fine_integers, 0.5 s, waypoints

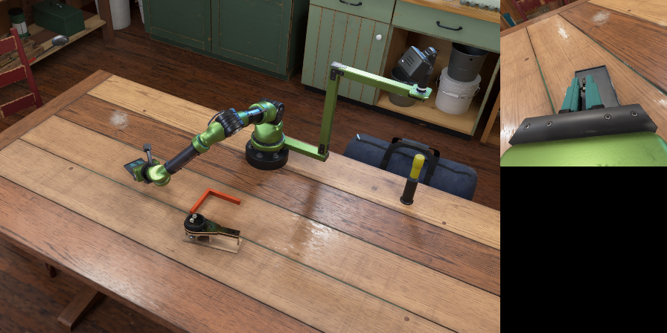R 344 -368 38, -37 -82 -44, -91 42 -1, 13. Camera 1486 705 1348, -67 -35 -65, -49 87 3
34432,-36828,3762,11354,-17740,7127,1343

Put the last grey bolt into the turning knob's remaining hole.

36607,-31277,7123,8773,-21548,8039,43
